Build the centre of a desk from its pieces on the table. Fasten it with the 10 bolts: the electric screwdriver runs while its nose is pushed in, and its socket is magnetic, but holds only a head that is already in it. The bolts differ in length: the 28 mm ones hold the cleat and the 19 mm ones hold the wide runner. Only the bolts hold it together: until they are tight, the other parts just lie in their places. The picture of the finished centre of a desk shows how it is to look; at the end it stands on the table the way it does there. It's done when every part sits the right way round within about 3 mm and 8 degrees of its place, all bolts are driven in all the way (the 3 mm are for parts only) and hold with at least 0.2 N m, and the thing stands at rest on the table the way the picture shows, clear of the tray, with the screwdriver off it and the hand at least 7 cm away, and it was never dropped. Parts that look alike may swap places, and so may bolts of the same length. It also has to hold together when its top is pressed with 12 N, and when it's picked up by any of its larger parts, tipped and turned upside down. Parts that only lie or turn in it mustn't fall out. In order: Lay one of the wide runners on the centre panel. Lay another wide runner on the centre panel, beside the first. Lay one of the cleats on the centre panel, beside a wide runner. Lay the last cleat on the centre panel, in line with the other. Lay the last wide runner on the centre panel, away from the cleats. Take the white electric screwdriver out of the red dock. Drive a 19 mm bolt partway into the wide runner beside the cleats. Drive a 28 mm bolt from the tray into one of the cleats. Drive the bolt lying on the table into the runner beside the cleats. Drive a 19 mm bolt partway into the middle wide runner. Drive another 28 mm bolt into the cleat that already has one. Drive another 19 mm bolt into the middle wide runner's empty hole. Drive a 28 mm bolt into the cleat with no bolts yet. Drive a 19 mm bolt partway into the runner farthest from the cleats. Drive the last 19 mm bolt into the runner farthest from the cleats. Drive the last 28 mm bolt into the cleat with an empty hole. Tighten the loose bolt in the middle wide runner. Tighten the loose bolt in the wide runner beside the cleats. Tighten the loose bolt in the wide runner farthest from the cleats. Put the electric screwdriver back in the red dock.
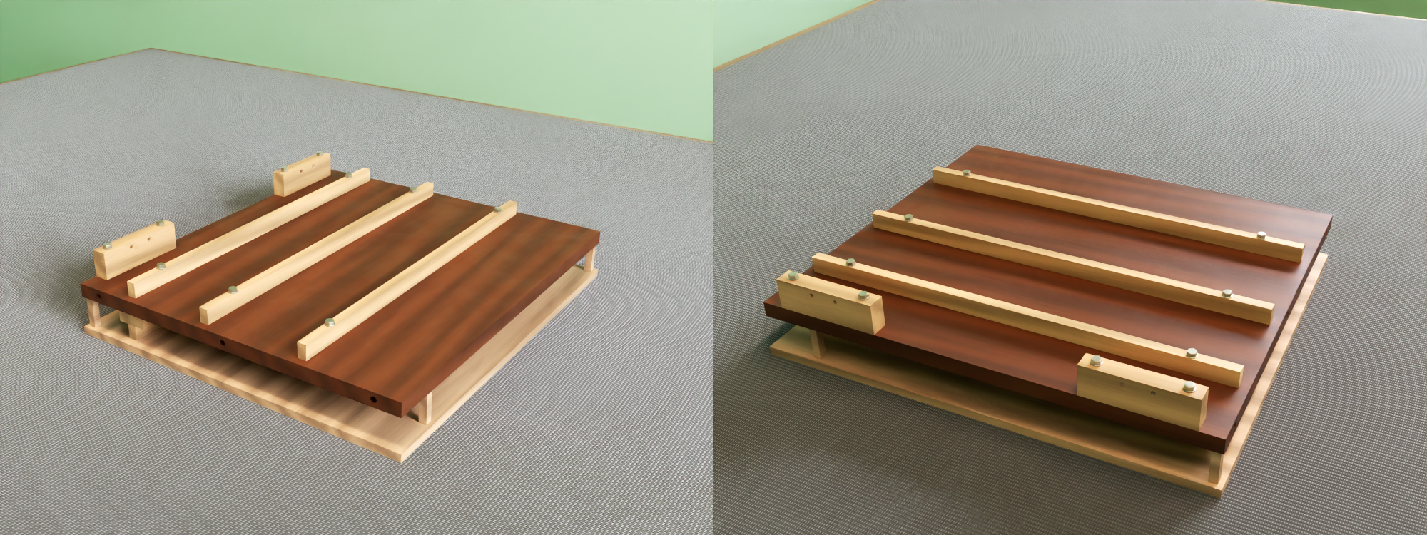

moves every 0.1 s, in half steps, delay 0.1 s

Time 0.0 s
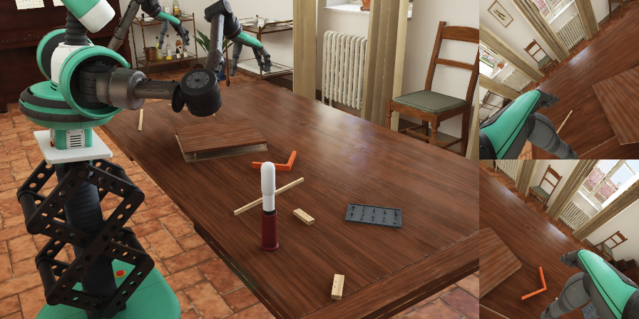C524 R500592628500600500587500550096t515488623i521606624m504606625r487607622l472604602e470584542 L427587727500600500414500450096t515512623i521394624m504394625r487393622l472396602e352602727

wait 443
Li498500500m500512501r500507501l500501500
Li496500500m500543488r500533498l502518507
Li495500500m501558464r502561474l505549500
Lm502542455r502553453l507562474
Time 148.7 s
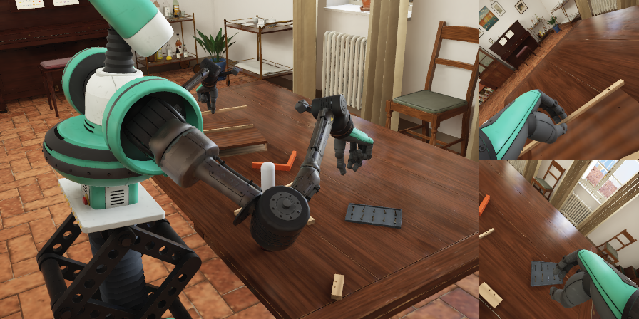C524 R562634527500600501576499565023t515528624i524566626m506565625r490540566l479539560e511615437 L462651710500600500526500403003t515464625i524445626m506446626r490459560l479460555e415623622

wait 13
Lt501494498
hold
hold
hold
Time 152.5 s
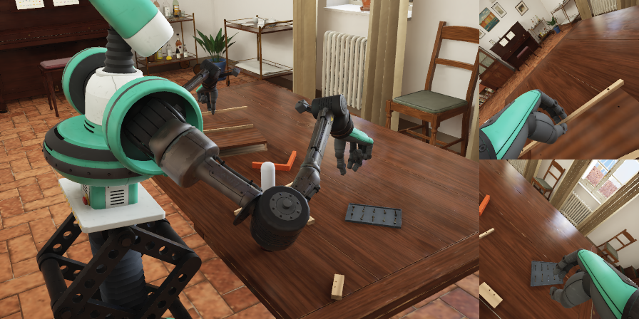C524 R562634527500600501576499565023t515528624i524566626m506565625r490540566l479539560e511615437 L462652709500600501525501403003t516464624i524445626m506446626r490459560l479460555e415625621

L505532485503504503500
L502532488503502503500i499504499
L500524494
L498516499
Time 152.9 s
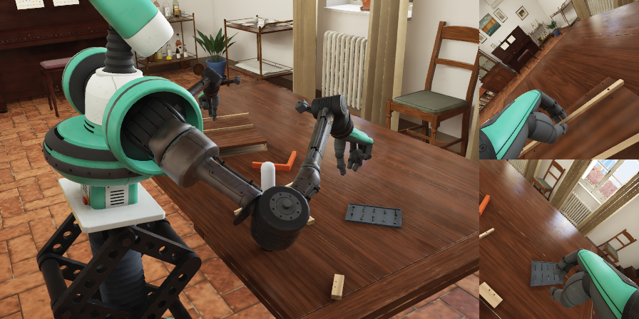C524 R562634527500600501576499565023t515528624i524566626m506565625r490540566l479539560e511615437 L463658706498600504524504403003t516464624i524445626m506446626r490459560l479460555e413628618

L499506502
L500502500i499503499
hold
hold
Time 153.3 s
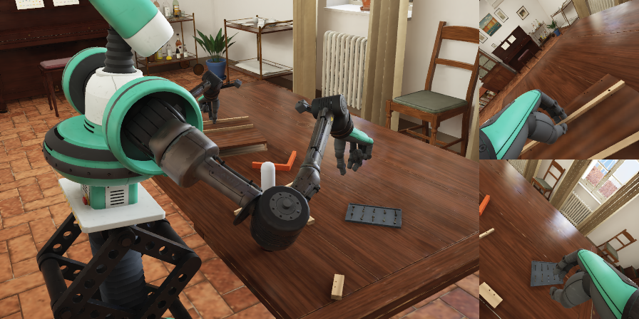C524 R562634527500600501576499565023t515528624i524566626m506565625r490540566l479539560e511615437 L463661706498600504524504403003t516464624i524446626m506446626r490459560l479460555e413629618

hold
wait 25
Lt500494499
hold
hold
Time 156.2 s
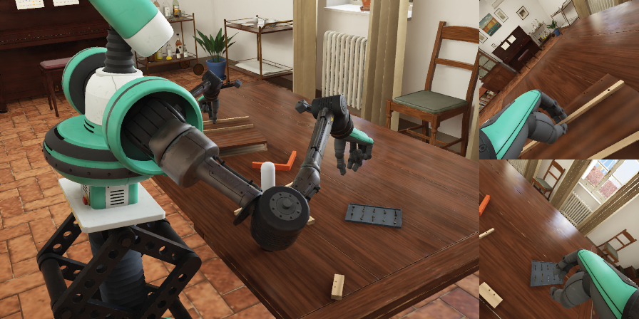C524 R562634527500600501576499565023t515528624i524566626m506565625r490540566l479539560e511615437 L463660706498600504524504403003t515464624i524446626m506446626r490459560l479460555e413629618

hold
hold
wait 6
L500500500
L500504500503502499500
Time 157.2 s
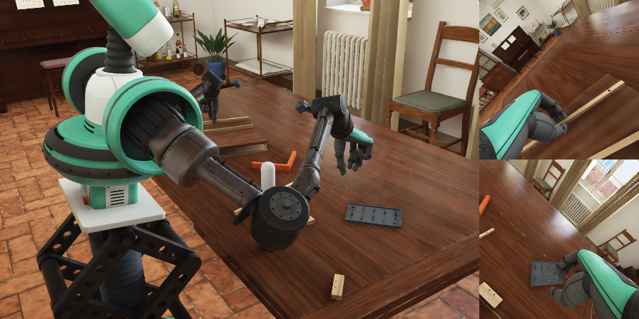C524 R562634527500600501576499565023t515528624i524566626m506565625r490540566l479539560e511615437 L463660706498600504524504403003t515464625i524446626m506446626r490459560l479460555e413629618

L500508500
L500510500503500499500
L502510501
L500512500503500499500
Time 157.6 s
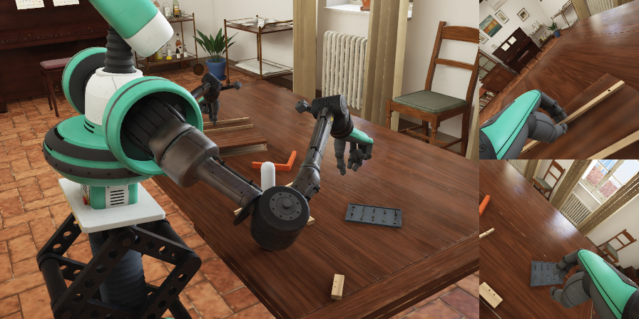C524 R562634527500600501576499565023t515528624i524566626m506565625r490540566l479539560e511615437 L463662706499600506523506403003t515464625i524446626m506446626r490459560l479460555e412630617

L498510499
L497506501
L500500500
hold
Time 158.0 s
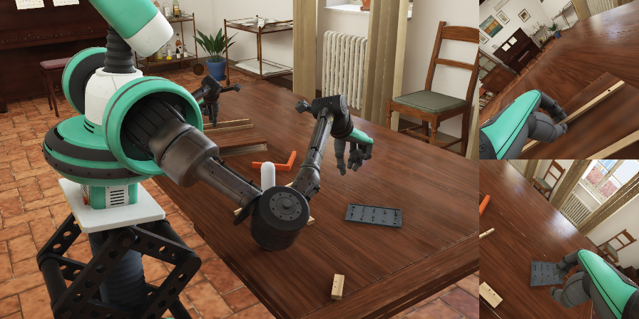C524 R562634527500600501576499565023t515528624i524566626m506565625r490540566l479539560e511615437 L463664706499600507523506403003t515464625i524446626m506446626r490459560l479460555e412631617

hold
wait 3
Lt501493498
Lt501495499i499502499m500502499
Lt500499500i500501500m500501500
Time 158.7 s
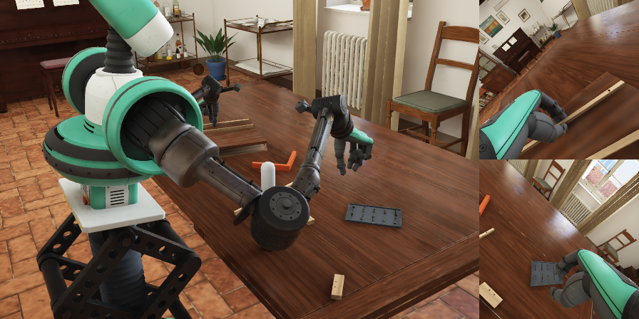C524 R562634527500600501576499565023t515528624i524566626m506565625r490540566l479539560e511615437 L463664706499600506523506403003t515464625i524446626m506446626r490459560l479460555e412631617

Lt500501500i500499500m500499500
Lt500502500i500499500m500499500
L500500500t500502500i500498500m500498500
Lt500503500i500497500m500497500
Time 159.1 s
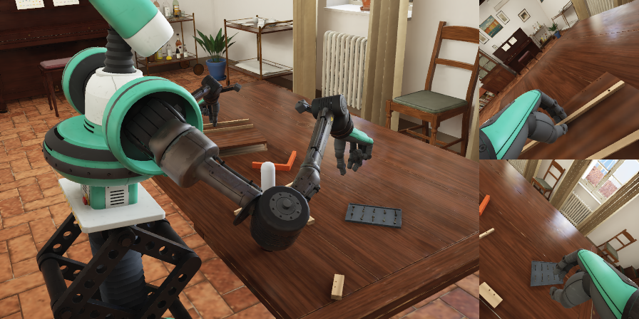C524 R562634527500600501576499565023t515528624i524566626m506565625r490540566l479539560e511615437 L463664706499600506523506403006t515465625i524444626m506444626r490459560l479460555e412631617

Lt500507500i500493500m500493500r500500501l500500501
Lt500511499i500491499m500491499r500500502l500500502
Lt500510499r500501504
Lt500507499l500500502
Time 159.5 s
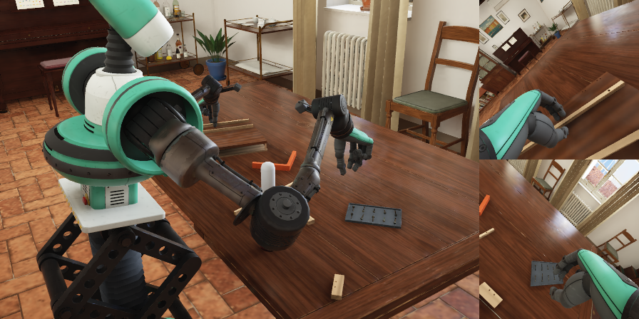C524 R562634527500600501576499565023t515528624i524566626m506565625r490540566l479539560e511615437 L463664706499600506523506403022t515473624i524436625m506436625r490459562l479460556e412631617

L500498500t500499500
L499490502t500496500r500500502l500500502
L497480503
L497470503l500501502
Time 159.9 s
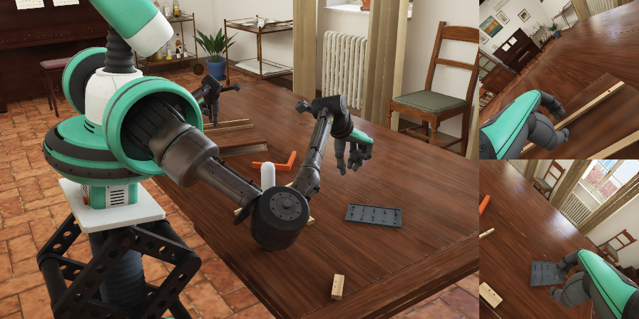C524 R562634527500600501576499565023t515528624i524566626m506565625r490540566l479539560e511615437 L463663706499600507523507403025t515474624i524434625m506434625r490460565l479460558e412631617

L497464501
L500466500
L501476498
L501488498
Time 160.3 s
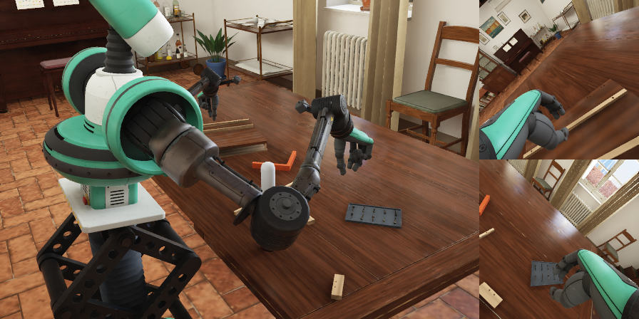C524 R562634527500600501576499565023t515528624i524566626m506565625r490540566l479539560e511615437 L463656706499600507523507403024t515473624i524434625m506434625r491460566l479461560e412629618

hold
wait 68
Rt500499500m500501500 L501500498
R499502496500496500500 L503496492500504500500
R501508492500492500500t500498500i500502500m500503500 L505494487500508500500
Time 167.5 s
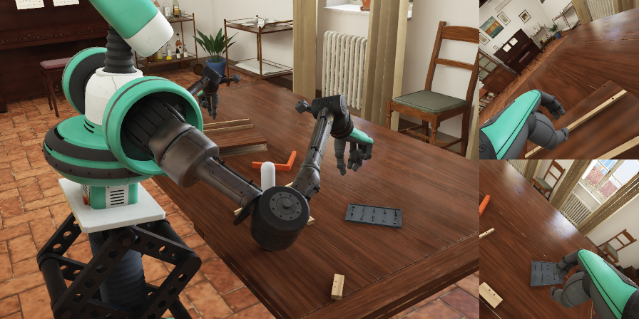C524 R562634527500600501576499565023t515528624i524566626m506566625r490540566l479539560e511615437 L463655706499600507523507403024t515473624i524434625m506434625r491460566l479461560e412629618

R501514485500484500500t500497500i500503500 L504490476499516502500
R501518479501476498500t500498500 L506490466497522501500
R501522475501470498500t500496500i500504500m500503500 L509488457497530501500
R500524470500466500500t500498500i500502500m500502500 L511486451497534501500
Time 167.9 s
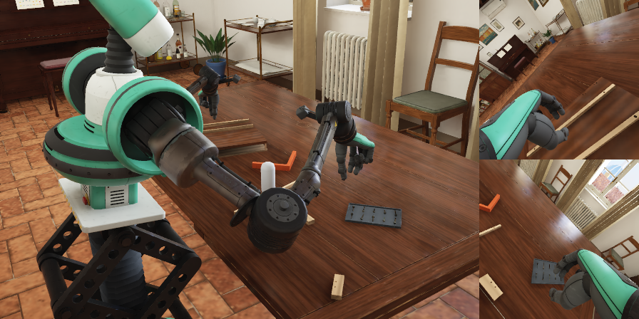C524 R562636524501600501568498573029t515525624i524569626m507568625r490540566l479539560e509614433 L465654701499600506513506401024t515473624i524434625m506434625r491460566l479461560e409631617

R499522468500464500500t500497500i500503500m500503500 L514484448499536504500
R495520466500462500500 L514480448497536503500
R491516465500462500500m500502500 L512480447497536501500
R488514462500462500500 L512482447497536501500
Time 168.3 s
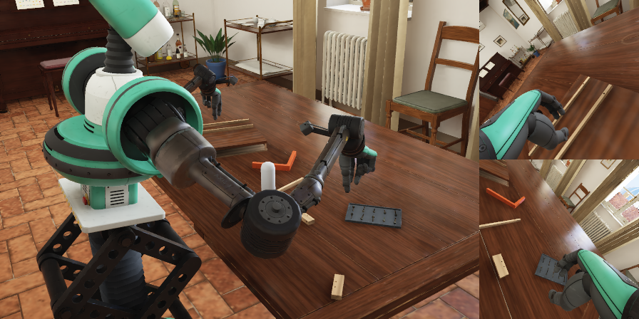C524 R562641517501600501547498589035t515522624i524572626m507572625r490540566l479539560e506611427 L467650691499600505487505401024t515473624i524434625m506434625r491460566l479461560e403635614

R488512462500464500500 L513484445497536503500
R488512462500464500500 L514484448497536503500
R488512462500462500500 L514484448497536501500
R488514462500462500500 L514484448497536501500
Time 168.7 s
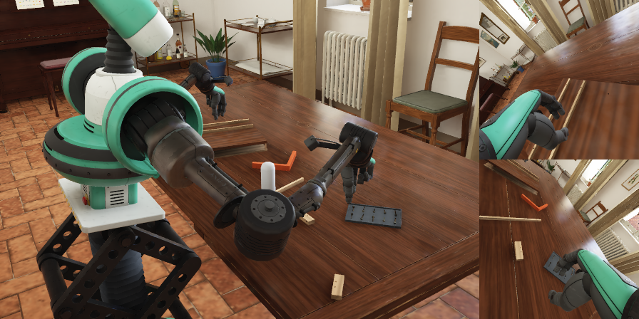C524 R559644509501600502521498598036t515522624i524572626m507573625r490540566l479539560e503608422 L470647679498600504461503408024t515473624i524434625m506434625r491460566l479461560e398636612

R490516462500462500500 L515488446496534501500
R490516462500462500500 L518492445496534501500
R490516462497462501500 L519496445496536501500
R487516464497464501500 L519500447497536501500
